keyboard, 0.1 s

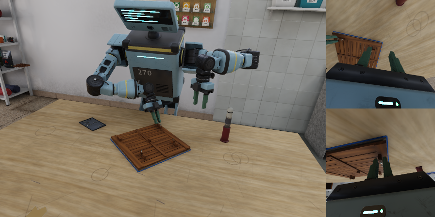R -7 596 1130, 33 82 -47, 80 2 60, 14. L 201 402 965, 0 100 -1, 58 0 -82, 50. Base. Camera 646, 2 41 91, 100 -4 0

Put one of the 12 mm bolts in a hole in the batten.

R> r3
